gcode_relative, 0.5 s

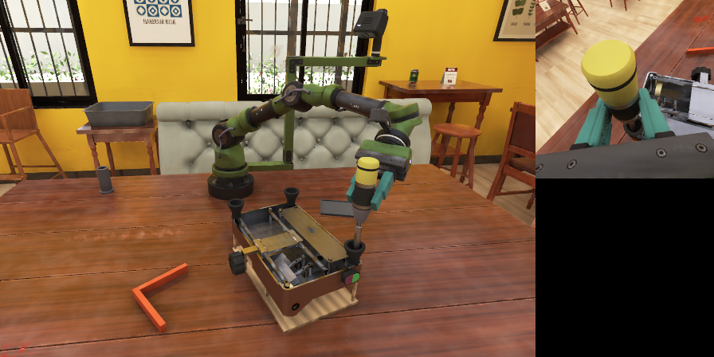R 571 244 253, 59 -59 -55, -71 -71 -1, 37. Camera 1075 -5 535, -90 12 -42, 13 99 1

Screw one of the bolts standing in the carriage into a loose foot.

G91 G1 X1.2 Y0.9 Z-0.1 A0.0 B0.0 C0.0 S27.6
